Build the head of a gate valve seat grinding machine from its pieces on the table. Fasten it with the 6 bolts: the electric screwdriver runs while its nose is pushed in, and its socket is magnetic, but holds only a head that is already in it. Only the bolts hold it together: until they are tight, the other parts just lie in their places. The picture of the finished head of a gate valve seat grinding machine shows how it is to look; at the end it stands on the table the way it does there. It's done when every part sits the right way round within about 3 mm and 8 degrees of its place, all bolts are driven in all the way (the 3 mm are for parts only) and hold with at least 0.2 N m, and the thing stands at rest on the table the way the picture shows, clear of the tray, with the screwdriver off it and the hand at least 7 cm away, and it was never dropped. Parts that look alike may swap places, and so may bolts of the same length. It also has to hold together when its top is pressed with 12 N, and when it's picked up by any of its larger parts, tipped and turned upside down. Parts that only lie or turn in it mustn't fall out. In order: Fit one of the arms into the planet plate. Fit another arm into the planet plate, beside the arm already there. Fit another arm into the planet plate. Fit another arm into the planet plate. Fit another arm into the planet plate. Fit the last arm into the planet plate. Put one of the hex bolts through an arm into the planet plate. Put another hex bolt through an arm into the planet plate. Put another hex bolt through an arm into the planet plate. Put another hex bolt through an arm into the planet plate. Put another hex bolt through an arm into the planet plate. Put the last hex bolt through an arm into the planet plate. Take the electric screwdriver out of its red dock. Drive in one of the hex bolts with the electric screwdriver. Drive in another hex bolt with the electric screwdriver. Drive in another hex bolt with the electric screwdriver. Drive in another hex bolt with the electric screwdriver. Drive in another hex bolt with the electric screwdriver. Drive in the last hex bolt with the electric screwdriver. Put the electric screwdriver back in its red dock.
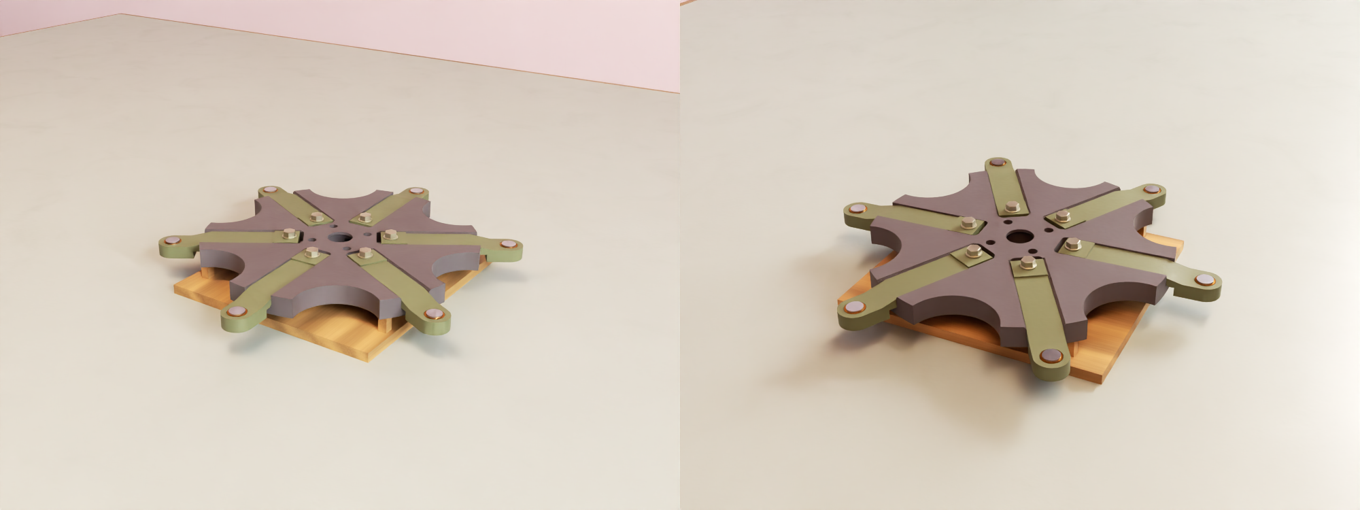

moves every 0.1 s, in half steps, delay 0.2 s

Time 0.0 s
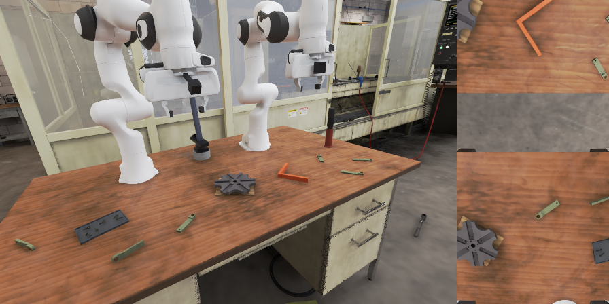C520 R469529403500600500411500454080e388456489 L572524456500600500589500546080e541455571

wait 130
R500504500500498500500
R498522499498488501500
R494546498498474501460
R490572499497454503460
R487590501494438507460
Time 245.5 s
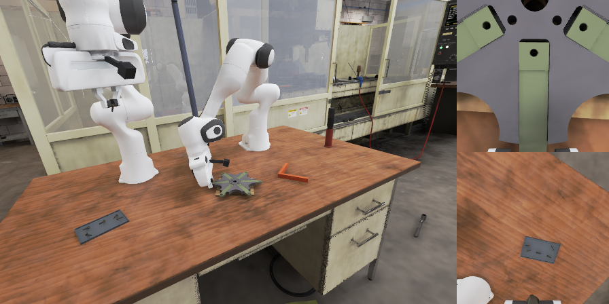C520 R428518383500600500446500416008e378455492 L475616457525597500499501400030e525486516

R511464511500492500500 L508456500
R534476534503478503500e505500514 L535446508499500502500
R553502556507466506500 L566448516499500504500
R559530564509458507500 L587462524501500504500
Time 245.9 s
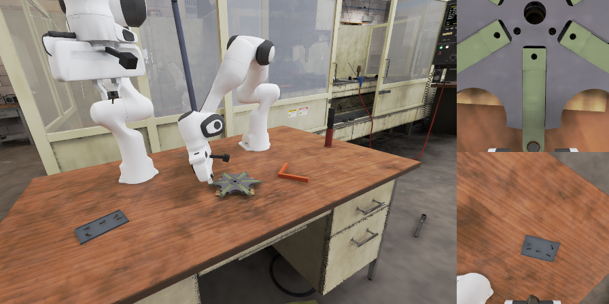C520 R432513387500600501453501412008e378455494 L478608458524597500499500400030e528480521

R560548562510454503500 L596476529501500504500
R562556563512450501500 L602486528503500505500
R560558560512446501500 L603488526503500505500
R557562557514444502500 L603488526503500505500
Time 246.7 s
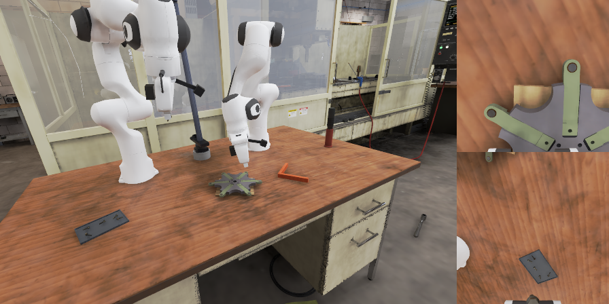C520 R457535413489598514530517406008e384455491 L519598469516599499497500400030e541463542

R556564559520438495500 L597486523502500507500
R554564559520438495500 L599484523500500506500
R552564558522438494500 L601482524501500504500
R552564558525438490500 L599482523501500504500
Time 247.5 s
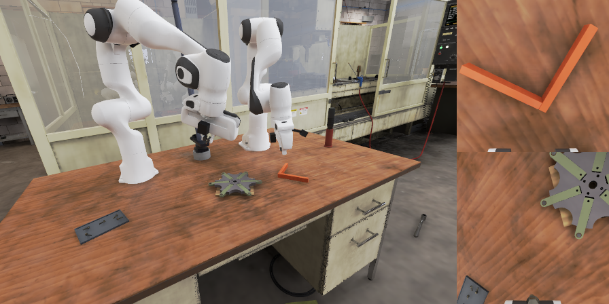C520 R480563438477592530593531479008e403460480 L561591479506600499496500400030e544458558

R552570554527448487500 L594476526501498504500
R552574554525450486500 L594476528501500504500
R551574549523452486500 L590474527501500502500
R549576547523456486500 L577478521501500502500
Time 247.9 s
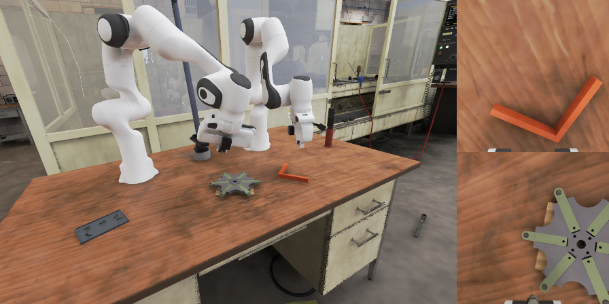C520 R492578449471588537595521523008e416466473 L582586485502600499496499400030e545457563

R548574544523462486500 L564484518
R545576541520466487500 L553486512
R535570532515474490500 L539488509502498501500
R521554520510484492500 L520492503
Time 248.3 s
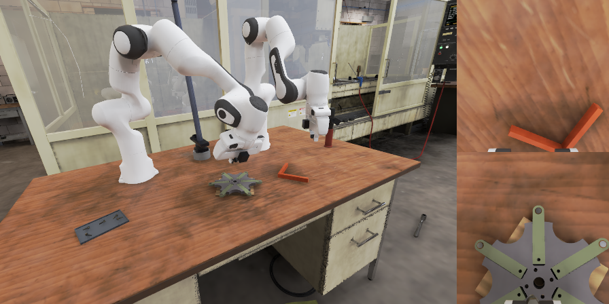C520 R502594459468585542584505554008e429477467 L596582489501600500496500400030e547456565

R511536507505492495500 L506498502500500500500
R503524503
R502514501
R500506500
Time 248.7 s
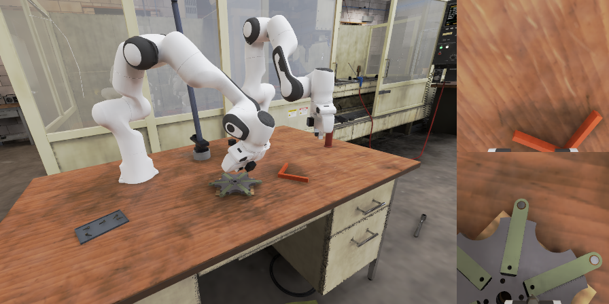C520 R505604462466583544579500561008e434483464 L599581490500600500496500400030e548456565

hold
L500500500
hold
hold
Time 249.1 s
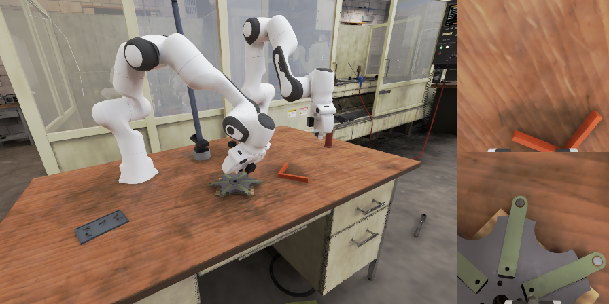C520 R505604462467583544580500561008e435483464 L599581490500600500497500400030e548456565

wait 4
R500504500
R500514500
R500522500
R500524500
R500520500
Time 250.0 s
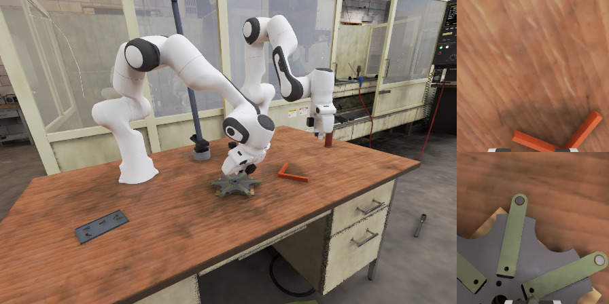C520 R505608462467583544580500561008e436484463 L599581490500600500497500400030e548456565

R500514500
R500510500
R500508500
R500506500
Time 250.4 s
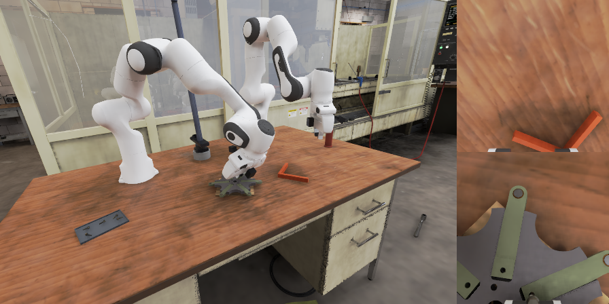C520 R505610462467583544580500561008e437486462 L599581490500600500497500400030e548456565

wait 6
R499502502
hold
hold
R499500502
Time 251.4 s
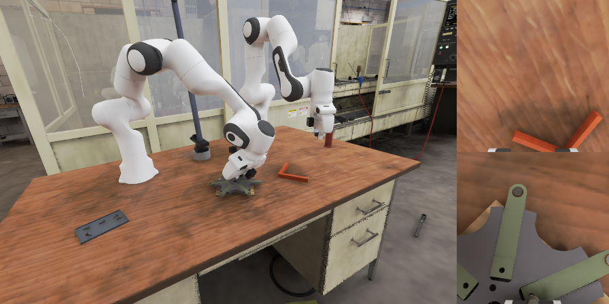C520 R505611462467583544580500560008e437486462 L599581490500600500497500400030e548456565

R499500502
R498500499e502498507
hold
R501500498
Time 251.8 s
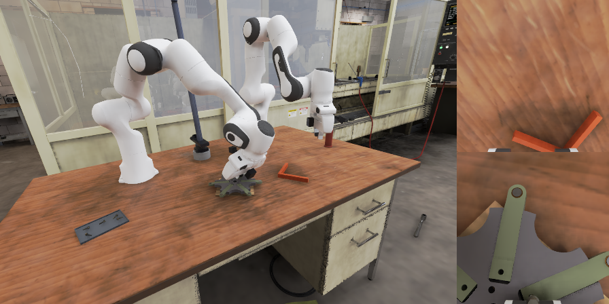C520 R505611462467583544580500560008e437486463 L599581490500600500497500400030e548456565

R501500498
R502500501
R500500500
hold
hold
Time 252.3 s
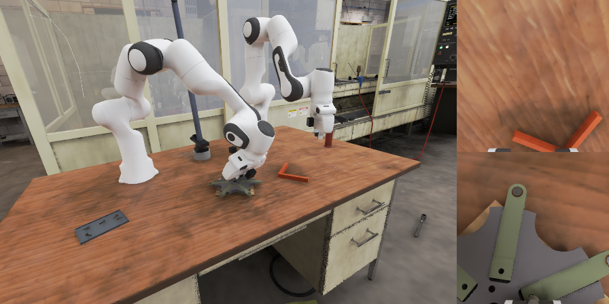C520 R505611462467583544580500561008e437486463 L599581490500600500497500400030e548456565

R500500500
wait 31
R500502500
R500504500500500500514
R500504500500500500505
hold
hold
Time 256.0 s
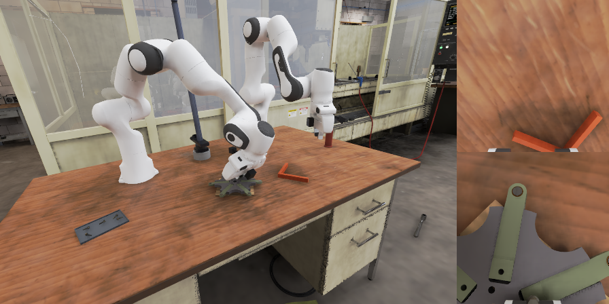C520 R505612462467583544580500561008e438487463 L599581490500600500497500400030e548456565

R500494500
R498474499
R491454495498500499500
R467444485493504502500
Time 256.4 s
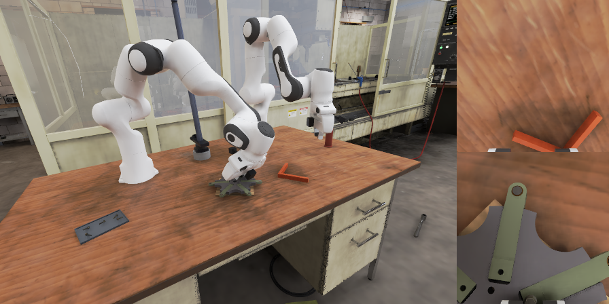C520 R505611462467583544580500561013e437485463 L599581490500600500497500400030e548456565

R440446477486510505500
R419456469479516509500
R408470464473520513500
R403482459470522517500
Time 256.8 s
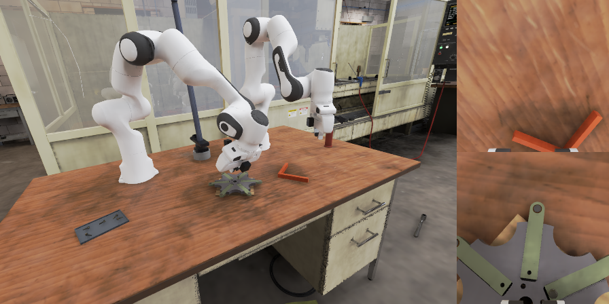C520 R496599459467586539583506556013e426474468 L599581490500600500497500400030e548456565

R402490458469524516500
R401496460465526515500
R401502460461528514500
R402504458459528514500
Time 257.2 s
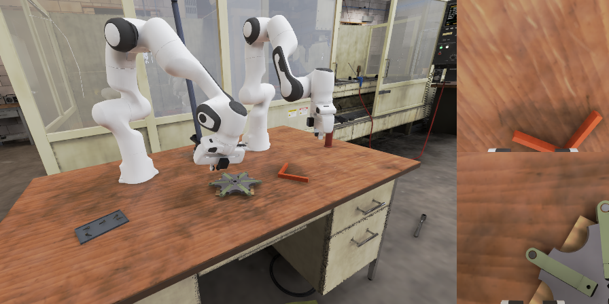C520 R475596450464589526589526537013e415465474 L599581490500600500497500400030e548456565

R402508456459530514500
R402510456457530513500
R402512456456530511500
R402514456454530508500
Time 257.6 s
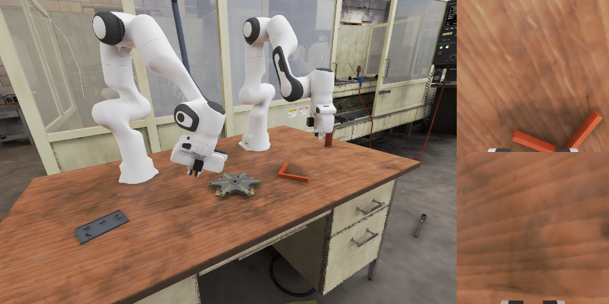C520 R454597441459591508591541506013e406461478 L599581490500600500497500400030e548456565

R403518454455530506500
R407520454453530504500
R409522454454530502500
R411522455454528500500
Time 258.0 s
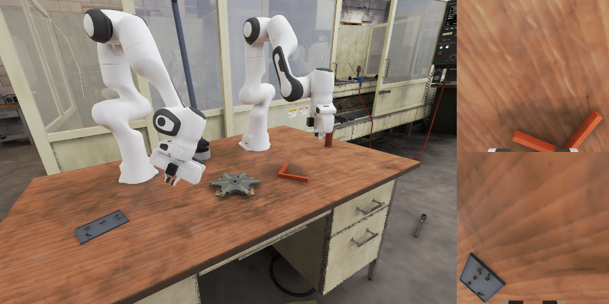C520 R433600432453588488586542471013e401459477 L599581490500600500497500400030e548456565

R408522456457526498500
R406522455459522499500
R404524457461522498500
R404526457464520496500
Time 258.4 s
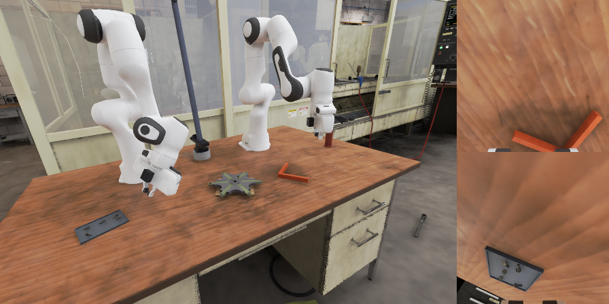C520 R413605422450581471577527442013e399460472 L599581490500600500497500400030e548456565

R410526458468516495500
R427522465474512497500e516518463
R445516472482510499500
R460512481488506499500
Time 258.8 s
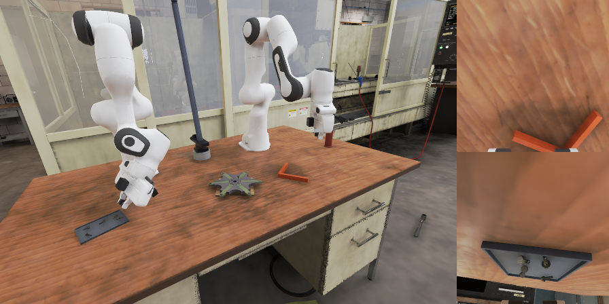C520 R394610413447574458568507427013e401464463 L599581490500600500497500400030e548456565

R471508486492504500500
R486504492
hold
hold
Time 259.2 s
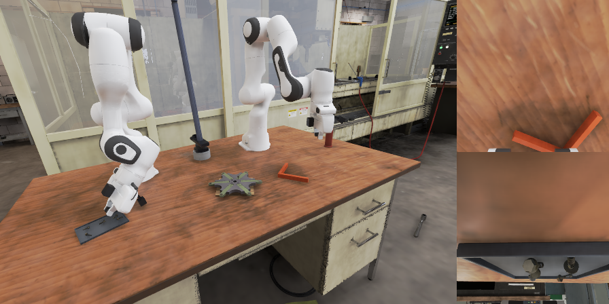C520 R386613409446571455564500424013e402466459 L599581490500600500497500400030e548456565

hold
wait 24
R499500498
R494506492
R487512486
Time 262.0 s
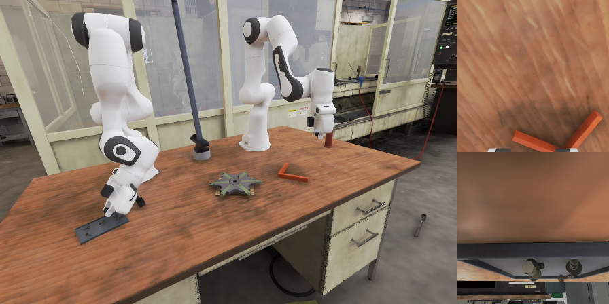C520 R386613409446571455565500424013e402466459 L599581490500600500497500400030e548456565

R485512486
R489510487
R494512492
R498512499
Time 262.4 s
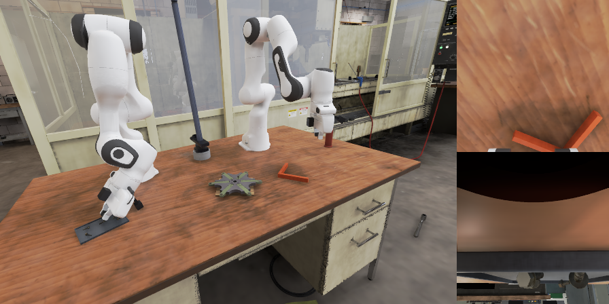C520 R384615406446571455564500424013e403468456 L599581490500600500497500400030e548456565

R500510500
R500508500
R500506500
hold
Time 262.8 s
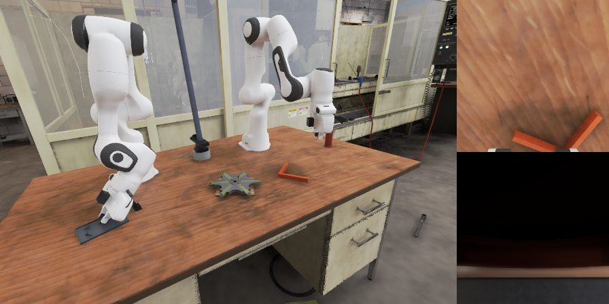C520 R383617406446571455564500424013e405470453 L599581490500600500497500400030e548456565

R502502499
R501504498
R500504500
R500506500500500500487
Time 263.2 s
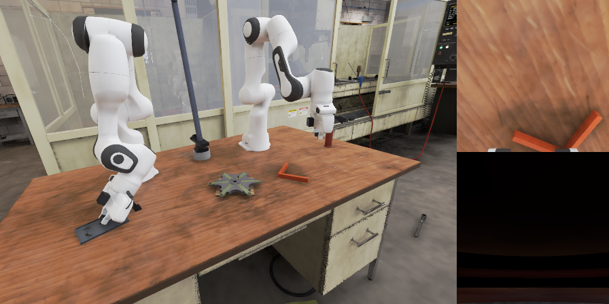C520 R383618406446571455564500424013e406471453 L599581490500600500497500400030e548456565

hold
hold
hold
hold
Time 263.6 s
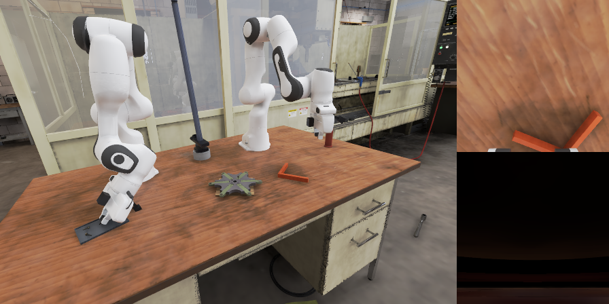C520 R383618406446571454564500424008e406471453 L599581490500600500497500400030e548456565

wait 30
R499502502
R500484500
R506464502502500499500
R535448508508500492500
R567448519513500489500
R589458525520498487500
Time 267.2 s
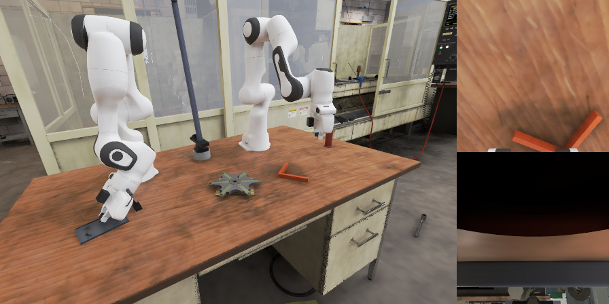C520 R385613406447572456565501424008e400465460 L599581490500600500497500400030e548456565

R597470531525496486500
R601478532527494485500
R602482536528494483500
R601484538531492479500
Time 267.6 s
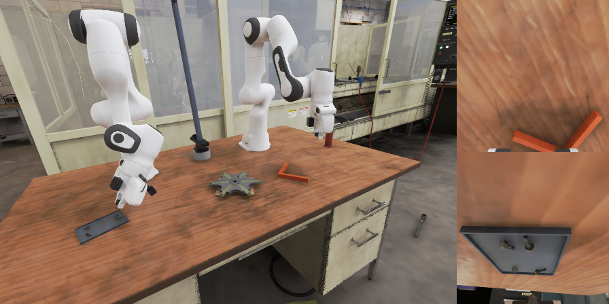C520 R404604412455583467567506426008e395460471 L599581490500600500497500400030e548456565

R601484540533492480500
R600488542533490478500
R599490546531490477500
R597490548532490476500
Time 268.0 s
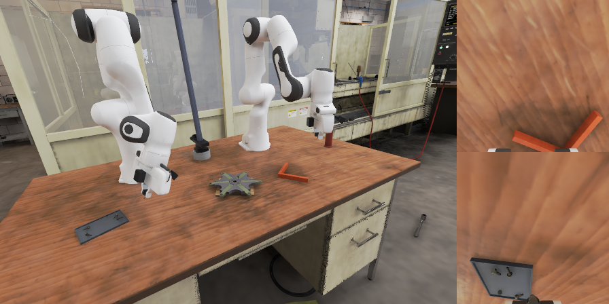C520 R426601420468594485572514432008e396459476 L599581490500600500497500400030e548456565

R597492548534490476500
R596494549532490476500
R595494553532490476500
R595494555530490475500
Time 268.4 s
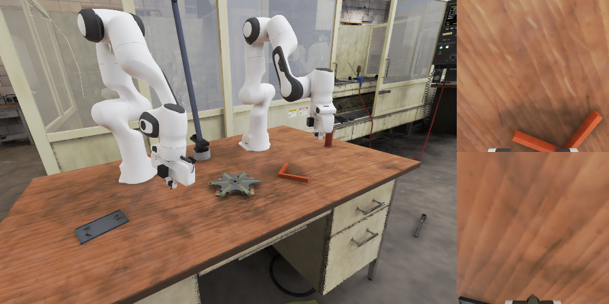C520 R446599430485599506580516442008e400459478 L599581490500600500497500400030e548456565

R595496555530490475500
R592498557528490474500
R590498556528490474500
R588500557525492476500
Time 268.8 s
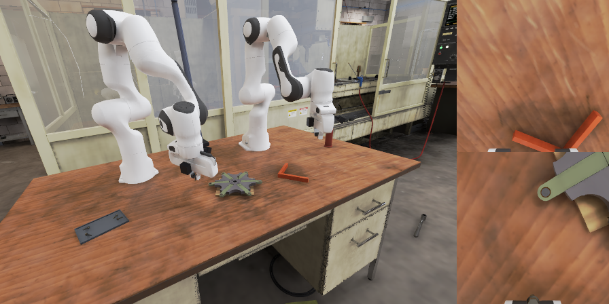C520 R467598442502596527587512452008e407461477 L599581490500600500497500400030e548456565

R587502559523494477500
R583508558520494479500e542522491
R574516554517494482500
R551524539511496489500
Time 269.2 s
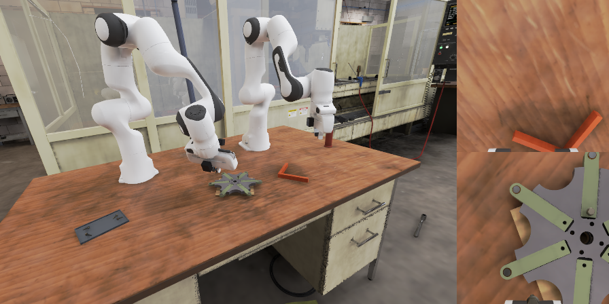C520 R486598455516589543591504459008e414465474 L599581490500600500497500400030e548456565

R529528523508500494500
R512526508
R502518501501500498500
R500508500
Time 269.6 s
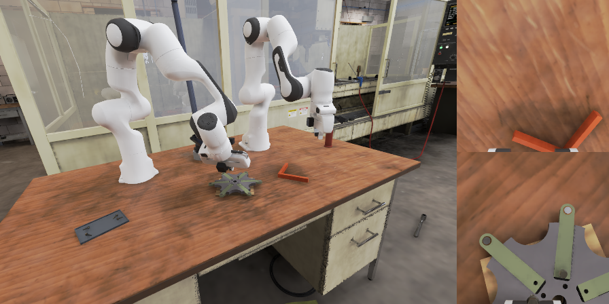C520 R496603462521584551592500462008e421469471 L599581490500600500497500400030e548456565

hold
R498502499
hold
hold
